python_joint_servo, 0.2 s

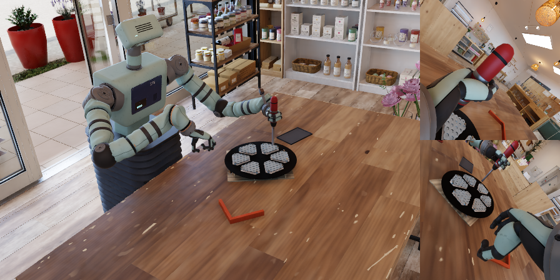R joints 64 53 -41 117 89 -89 53, 504 -95 162, 0 0 -100, 74 68 0, 18, tips 14 18 91, 14 60 92, 5 36 62. L joints 41 26 3 84 110 -57 48, 638 159 224, 4 -100 3, -100 -4 1, 0, tips 30 -55 86, 16 -30 60, 5 -29 59. Torso joints 187. Base. Camera 1446 -1196 1007, -56 68 -48, 79 60 -7
right.servo_j([1.126, 0.924, -0.723, 2.044, 1.549, -1.555, 0.923])
right.gripper.move(0.018)
right.move_thumb(0.014, 0.018, 0.091)
right.move_index(0.014, 0.060, 0.092)
right.move_middle(0.005, 0.036, 0.062)
left.servo_j([0.716, 0.462, 0.059, 1.464, 1.913, -0.992, 0.833])
left.gripper.move(0.000)
left.move_thumb(0.030, -0.055, 0.086)
left.move_index(0.016, -0.030, 0.060)
left.move_middle(0.005, -0.029, 0.059)
torso.move(0.187)
base.move(0.000, 0.000, 0.000)

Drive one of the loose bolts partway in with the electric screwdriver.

right.servo_j([1.158, 0.837, -0.735, 1.994, 1.567, -1.566, 0.841])
right.move_thumb(0.013, 0.018, 0.091)
right.move_middle(0.005, 0.036, 0.063)
left.servo_j([0.775, 0.462, 0.111, 1.267, 2.062, -1.108, 0.675])
left.move_thumb(0.029, -0.059, 0.083)
left.move_index(0.018, -0.037, 0.045)
left.move_middle(0.005, -0.038, 0.047)
torso.move(0.189)
